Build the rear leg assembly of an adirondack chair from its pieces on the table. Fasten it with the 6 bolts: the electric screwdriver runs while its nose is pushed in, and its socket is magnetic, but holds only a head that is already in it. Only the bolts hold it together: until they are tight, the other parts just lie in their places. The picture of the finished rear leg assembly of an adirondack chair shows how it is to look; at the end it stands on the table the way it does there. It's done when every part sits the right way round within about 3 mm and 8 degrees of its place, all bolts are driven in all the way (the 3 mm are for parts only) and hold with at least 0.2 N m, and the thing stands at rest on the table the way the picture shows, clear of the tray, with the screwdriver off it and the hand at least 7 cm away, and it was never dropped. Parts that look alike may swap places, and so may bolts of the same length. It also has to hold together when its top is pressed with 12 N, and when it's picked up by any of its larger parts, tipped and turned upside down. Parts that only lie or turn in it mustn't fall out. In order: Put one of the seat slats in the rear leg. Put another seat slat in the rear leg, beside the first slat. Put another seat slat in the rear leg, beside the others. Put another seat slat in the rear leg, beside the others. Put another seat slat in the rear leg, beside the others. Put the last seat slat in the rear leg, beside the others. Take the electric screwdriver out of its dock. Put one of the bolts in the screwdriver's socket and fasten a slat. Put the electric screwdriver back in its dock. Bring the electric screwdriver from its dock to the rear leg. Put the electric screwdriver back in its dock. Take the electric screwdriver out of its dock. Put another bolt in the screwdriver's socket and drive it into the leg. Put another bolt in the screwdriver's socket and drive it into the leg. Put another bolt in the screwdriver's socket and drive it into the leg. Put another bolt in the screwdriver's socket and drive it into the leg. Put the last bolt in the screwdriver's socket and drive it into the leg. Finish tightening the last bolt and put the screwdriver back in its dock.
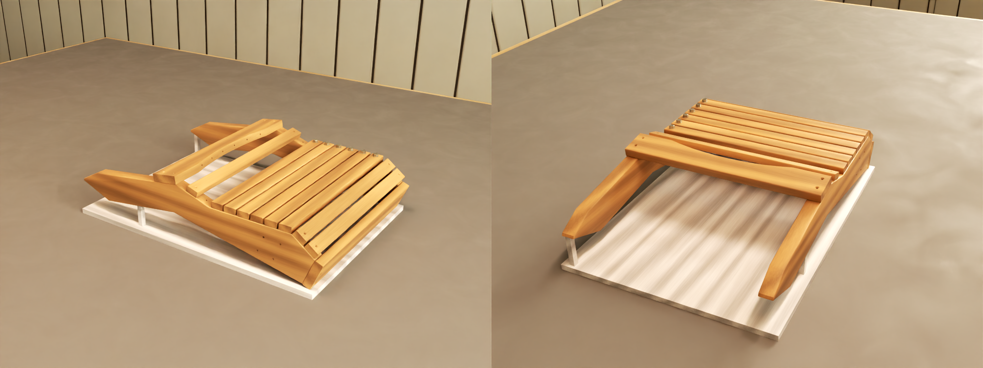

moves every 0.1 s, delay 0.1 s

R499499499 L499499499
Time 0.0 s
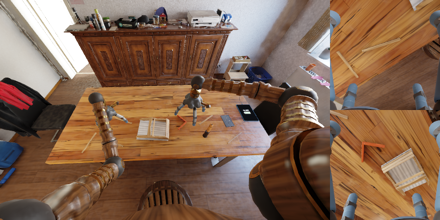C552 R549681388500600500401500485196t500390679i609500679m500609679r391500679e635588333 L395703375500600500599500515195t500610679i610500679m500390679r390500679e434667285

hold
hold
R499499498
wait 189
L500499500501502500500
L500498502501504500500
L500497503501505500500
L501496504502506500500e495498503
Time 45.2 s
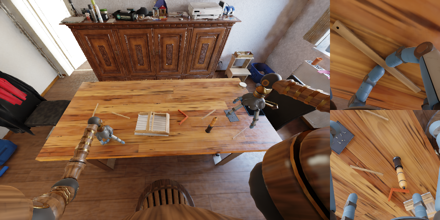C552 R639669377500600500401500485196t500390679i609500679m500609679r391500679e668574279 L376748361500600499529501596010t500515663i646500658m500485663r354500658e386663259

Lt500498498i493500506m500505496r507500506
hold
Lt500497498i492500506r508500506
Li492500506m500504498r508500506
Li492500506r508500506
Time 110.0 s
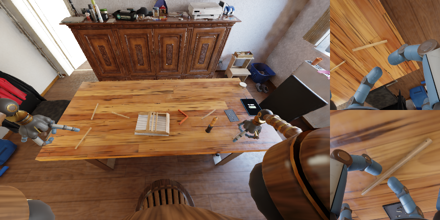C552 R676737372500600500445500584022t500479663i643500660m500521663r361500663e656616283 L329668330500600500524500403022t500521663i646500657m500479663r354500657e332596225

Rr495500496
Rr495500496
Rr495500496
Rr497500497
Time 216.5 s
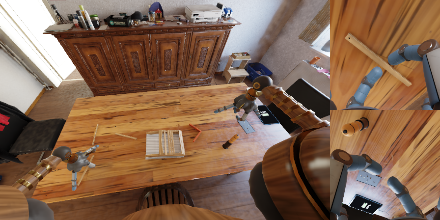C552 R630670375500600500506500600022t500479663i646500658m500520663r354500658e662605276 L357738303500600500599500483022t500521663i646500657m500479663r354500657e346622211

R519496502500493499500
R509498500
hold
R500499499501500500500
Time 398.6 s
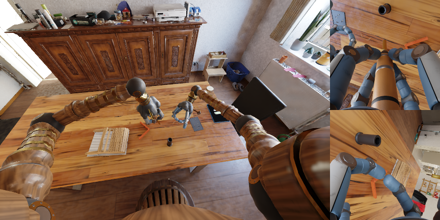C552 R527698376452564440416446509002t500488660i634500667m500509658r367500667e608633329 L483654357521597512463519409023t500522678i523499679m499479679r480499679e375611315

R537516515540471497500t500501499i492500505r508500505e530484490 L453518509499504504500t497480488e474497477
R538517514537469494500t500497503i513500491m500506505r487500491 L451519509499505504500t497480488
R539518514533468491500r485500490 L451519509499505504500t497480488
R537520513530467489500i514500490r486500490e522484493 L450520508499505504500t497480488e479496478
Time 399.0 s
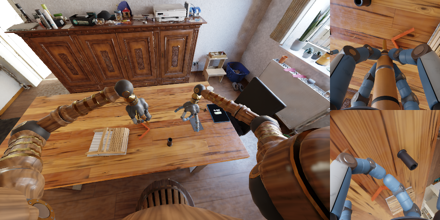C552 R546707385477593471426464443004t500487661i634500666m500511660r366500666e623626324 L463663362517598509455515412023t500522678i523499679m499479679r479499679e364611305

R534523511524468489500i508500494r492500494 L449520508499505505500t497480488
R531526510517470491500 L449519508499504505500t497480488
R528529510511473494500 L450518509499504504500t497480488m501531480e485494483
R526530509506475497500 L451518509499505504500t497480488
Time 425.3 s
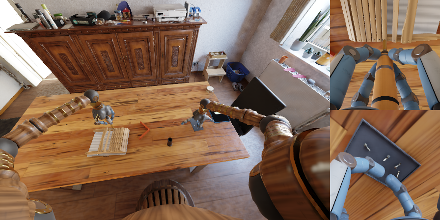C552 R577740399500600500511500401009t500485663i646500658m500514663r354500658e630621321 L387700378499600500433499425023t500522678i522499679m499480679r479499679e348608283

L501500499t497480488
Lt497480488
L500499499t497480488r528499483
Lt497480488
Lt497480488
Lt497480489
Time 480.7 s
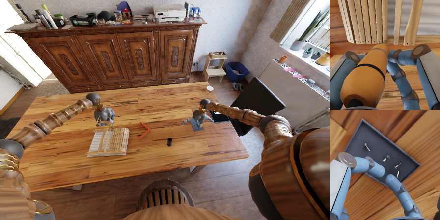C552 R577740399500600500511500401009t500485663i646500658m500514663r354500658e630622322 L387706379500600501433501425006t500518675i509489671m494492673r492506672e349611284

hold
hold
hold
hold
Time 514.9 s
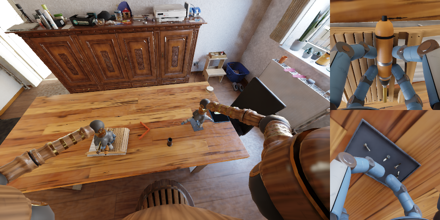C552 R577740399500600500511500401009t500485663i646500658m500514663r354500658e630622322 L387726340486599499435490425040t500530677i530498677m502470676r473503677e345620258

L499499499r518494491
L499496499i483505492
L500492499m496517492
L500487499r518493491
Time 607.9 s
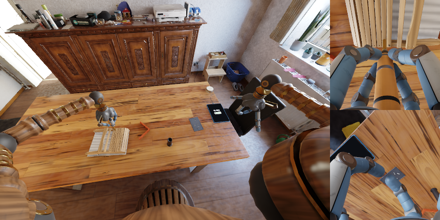C552 R640670377501600501403501476009t500485663i646500658m500514663r354500658e666592275 L392702375496600497434495425023t500522679i521499678m500479679r478500679e348604287

Lt503480489
Lt503480489r523498487
Lt503480489
Lt503480489
Lt503480489
Lt503480489
Lt503480489
Lt503480489
Lt503480489
Lt503480489
Lt503480489
Lt503480489
Lt503480489
Lt503480488
Lt503480488
Lt503480489
Lt503480489m506537474
Lt503480489
Lt503480488
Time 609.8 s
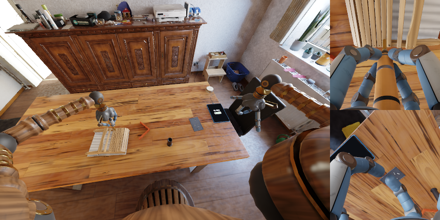C552 R640670377501600501403501476009t500485663i646500658m500514663r354500658e666592275 L392702375496600497434495425023t500522679i521499678m500479679r478500679e348604287

Lt503480488
Lt503480489
Lt503480489
Lt503480489
Lt503480488
Lt503480488
Lt503480489
Lt503480489
Lt503480489
Lt503480489
Lt503480488
Lt503480488
Lt503480489
Lt503480489
Lt503480489
Lt503480489
Lt503480489
Lt503480488
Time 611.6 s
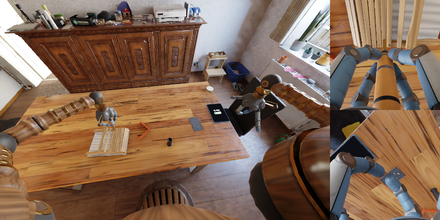C552 R640670377501600501403501476009t500485663i646500658m500514663r354500658e666592275 L392702375496600497434495425023t500522679i521499678m500479679r478500679e348604287

Lt503480488
Lt503480489
Lt503480489
Lt503480489
Lt503480489
Lt503480489
Lt503480489
Lt503480488
Lt503480488
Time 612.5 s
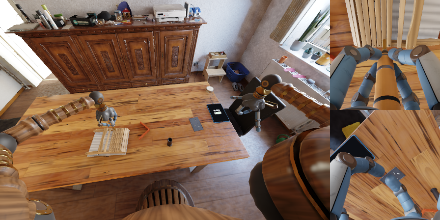C552 R640670377501600501403501476009t500485663i646500658m500514663r354500658e666592275 L392702375496600497434495425023t500522679i521499678m500479679r478500679e348604287

Lt503480489
Lt503480489
Lt503480489
Lt503480489
Lt503480489
Lt503480489
Lt503480489
Lt503480489
Lt503480489
Lt503480489
Lt503480489
Lt503480489
Lt503480489
Lt503480489
Lt503480489
Lt503480489
Lt503480489
Lt503480489
Lt503480489
Lt503480489
Lt503480489
Lt503480489
Lt503480489
Lt503480489
Lt503480489
Lt503480489
Lt503480489
Lt503480489
Lt503480489
Lt503480489
Lt503480489
Lt503480489
Lt503480489i470496481
Lt503480489
Lt503480489
Lt503480489
Lt503480489
Lt503480489
Lt503480489r523499487
Lt503480489
Lt503480489
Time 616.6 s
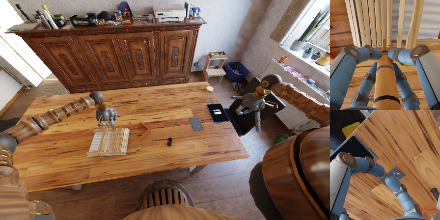C552 R640670377501600501403501476009t500485663i646500658m500514663r354500658e666592275 L392702375496600497434495425023t500522679i521499678m500479679r478500679e348604287

Lt503480489
Lt503480489r523498487
Lt503480489
Lt503480489
Lt503480489
Lt503480489
Lt503480489
Lt503480489
Lt503480489
Lt503480489
Lt503480489
Lt503480489
Lt503480489
Lt503480489m507536475
Lt503480489
Lt503480489
Lt503480489
L499498499t503480489
L497498500501500500500t503480489
L495499502t503480489
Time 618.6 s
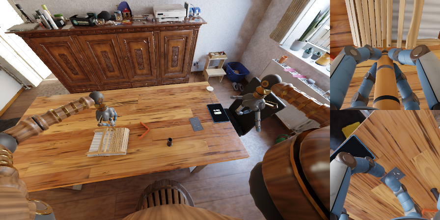C552 R640670377501600501403501476009t500485663i646500658m500514663r354500658e666592275 L392702375496600497434495425023t500522679i521499678m500479679r478500679e348604287

L493499503502500499500t503480489
L491499504502500498500t503480489
L491500504t503480489
L493500504502500499500t503480489
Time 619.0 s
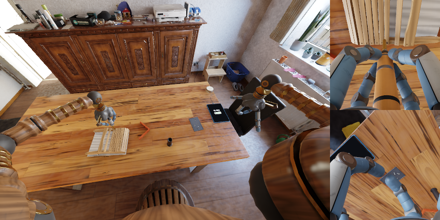C552 R640670377501600501403501476009t500485663i646500658m500514663r354500658e666592275 L389702377497600500434498425023t500522679i521499678m500479679r478500679e347604286

L495500503t503480489
L497500501t503480489
L499500499t503480489
Lt503480489
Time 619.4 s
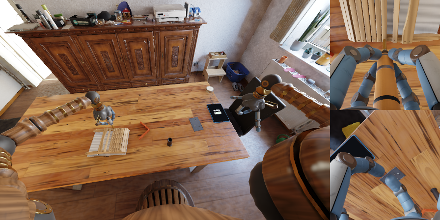C552 R640670377501600501403501476009t500485663i646500658m500514663r354500658e666592275 L387703378498600501434500425023t500522679i521499678m500479679r478500679e347605285

Lt503480489
Lt503480488
Lt503480488
Lt503480489
Lt503480489
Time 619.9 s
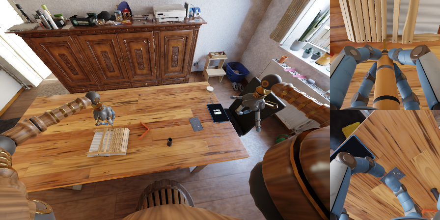C552 R640670377501600501403501476009t500485663i646500658m500514663r354500658e666592275 L387703378498600501434500425023t500522679i521499678m500479679r478500679e347605285

Lt503480489
Lt503480489
Lt503480489
Lt503480488
Lt503480488
Lt503480489
Lt503480489
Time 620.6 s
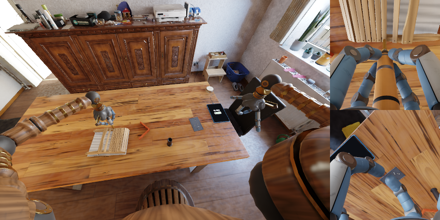C552 R640670377501600501403501476009t500485663i646500658m500514663r354500658e666592275 L387703378498600501434500425023t500522679i521499678m500479679r478500679e347605285

Lt503480489
Lt503480488
Lt503480488
Lt503480489
Lt503480489
Lt503480489
Lt503480488m506537474
Lt503480488
Lt503480488
Lt503480489
Lt503480489
Lt503480489
Lt503480488
Lt503480488
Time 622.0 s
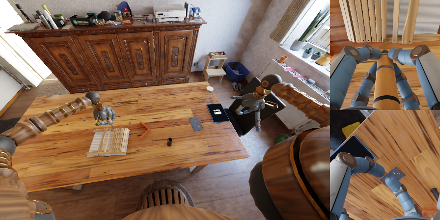C552 R640670377501600501403501476009t500485663i646500658m500514663r354500658e666592275 L387703378498600501434500425023t500522679i521499678m500479679r478500679e347605285

Lt503480488
Lt503480489
Lt503480489
Lt503480489
Lt503480488
Lt503480488
Lt503480488
Lt503480489
Lt503480489
Lt503480488r523499486
Lt503480488
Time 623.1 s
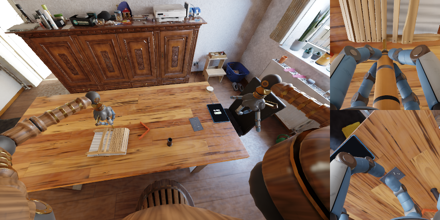C552 R640670377501600501403501476009t500485663i646500658m500514663r354500658e666592275 L387703378498600501434500425023t500522679i521499678m500479679r478500679e347605285

Lt503480488
Lt503480489
Lt503480489
Lt503480489r523499487
Lt503480489
Lt503480489
Lt503480488
Lt503480488
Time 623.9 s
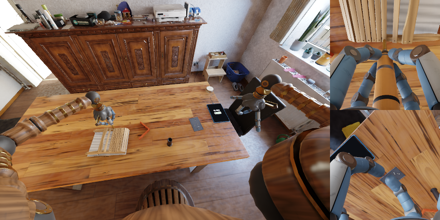C552 R640670377501600501403501476009t500485663i646500658m500514663r354500658e666592275 L387703378498600501434500425023t500522679i521499678m500479679r478500679e347605285

Lt503480489
Lt503480489
Lt503480489
Lt503480488
Lt503480488
Lt503480489
Lt503480489
Lt503480489
Lt503480488
Lt503480488
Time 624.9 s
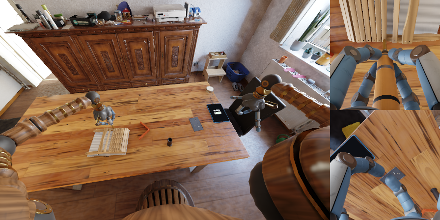C552 R640670377501600501403501476009t500485663i646500658m500514663r354500658e666592275 L387703378498600501434500425023t500522679i521499678m500479679r478500679e347605285

Lt503480489
Lt503480489
Lt503480489
Lt503480488
Lt503480488
Lt503480488
Lt503480489
Lt503480489
Lt503480489
Lt503480488
Lt503480488
Lt503480488
Lt503480489
Lt503480489
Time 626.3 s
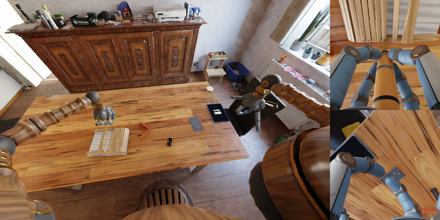C552 R640670377501600501403501476009t500485663i646500658m500514663r354500658e666592275 L387703378498600501434500425023t500522679i521499678m500479679r478500679e347605285

Lt503480489
Lt503480488
Lt503480488
Lt503480488
Lt503480489
Lt503480489
Lt503480488
Lt503480488
Lt503480488i469496480
Lt503480489
Lt503480489
Lt503480489
Lt503480488
Lt503480488
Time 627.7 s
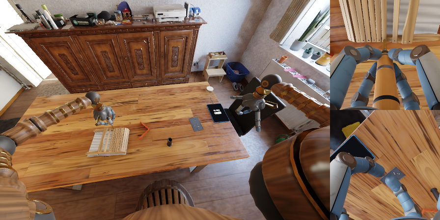C552 R640670377501600501403501476009t500485663i646500658m500514663r354500658e666592275 L387703378498600501434500425023t500522679i521499678m500479679r478500679e347605285

Lt503480488
Lt503480488
Lt503480489
Lt503480489
Lt503480488
Lt503480488
Lt503480488
Lt503480488
Lt503480488
Lt503480489
Lt503480489m505537474
Lt503480488
Lt503480488
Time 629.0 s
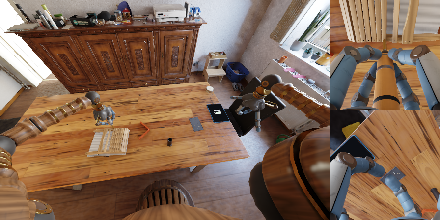C552 R640670377501600501403501476009t500485663i646500658m500514663r354500658e666592275 L387703378498600501434500425023t500522679i521499678m500479679r478500679e347605285

Lt503480488
Lt503480488
Lt503480488
Lt503480489
Lt503480489
Lt503480489
Lt503480488
Lt503480488
Lt503480488
Lt503480489
Lt503480489
Lt503480489
Lt503480488
Lt503480488
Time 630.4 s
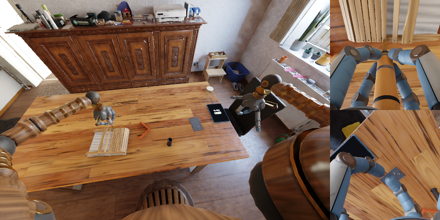C552 R640670377501600501403501476009t500485663i646500658m500514663r354500658e666592275 L387703378498600501434500425023t500522679i521499678m500479679r478500679e347605285

Lt503480488
Lt503480489
Lt503480489
Lt503480489r523498487
Lt503480488
Lt503480488
Lt503480488
Lt503480489
Lt503480489
Lt503480489
Lt503480488
Lt503480488
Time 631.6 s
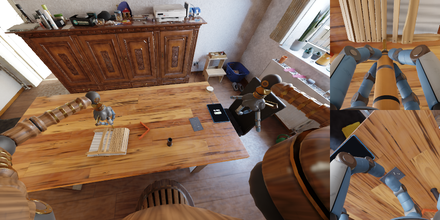C552 R640670377501600501403501476009t500485663i646500658m500514663r354500658e666592275 L387703378498600501434500425023t500522679i521499678m500479679r478500679e347605285

Lt503480489
Lt503480489
Lt503480489
Lt503480488
Lt503480488
Lt503480489
Lt503480489
L499499499t503480489e501497504
Lt503480488
L500500499t503480488
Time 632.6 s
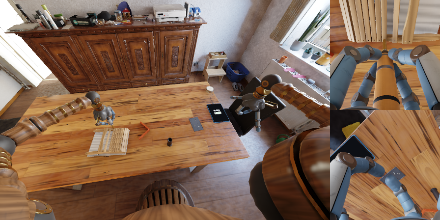C552 R640670377501600501403501476009t500485663i646500658m500514663r354500658e666592275 L387703378498600501434500425023t500522679i521499678m500479679r478500679e347604286

L501501499t503480489
L500501499t503480489
L499501499t503480489
Lt503480489
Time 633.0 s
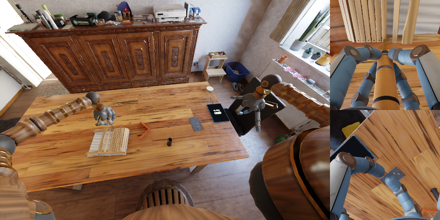C552 R640670377501600501403501476009t500485663i646500658m500514663r354500658e666592275 L387703378498600501434500425023t500522679i521499678m500479679r478500679e347604286

Lt503480489
Lt503480489
Lt503480489
Lt503480489
Lt503480489
Lt503480489
Lt503480489
Lt503480489
Lt503480489
Lt503480489
Lt503480489
Lt503480489
Lt503480489
Lt503480489
Lt503480489
Lt503480489
Lt503480489
Lt503480489
Lt503480489
Lt503480489
Lt503480489
Lt503480489
Lt503480489
Lt503480489
Lt503480489
Lt503480489
Lt503480489
Lt503480489
Lt503480489
Lt503480489
Lt503480489
Lt503480489
Lt503480489
Lt503480489
Lt503480489
Lt503480489
Lt503480489
Lt503480489
Lt503480489
Lt503480489
Lt503480489
Lt503480489
Lt503480489
Lt503480489
Lt503480489
Lt503480489
Lt503480489
Lt503480489
L499499499t503481490i471497482m503535476r522498488
Lt501491495i485498492m503518490r511499494
Lt500500499i499500500m501500500r501500500
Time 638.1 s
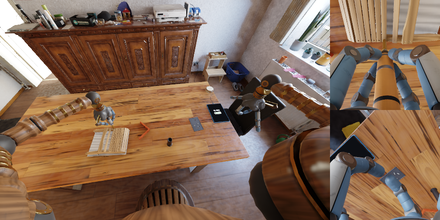C552 R639670377501600501403501476009t500485663i646500658m500514663r354500658e666592275 L387703378498600501434500425023t500522679i521499678m500479679r478500679e347604286

Lt500501500i501500500m500499500r499500500
Lt500501500i501500500m500499500r499500500
Lt500501499i501500499m500499499r498500499
Lt500501499i501500499
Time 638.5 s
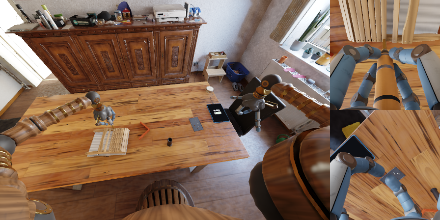C552 R640670377501600501403501476009t500485663i646500658m500514663r354500658e666592275 L387703379498600501434500425028t500524680i523499679m500476680r476500680e347604286

hold
hold
L499499499499500499500
L498499499499500498500
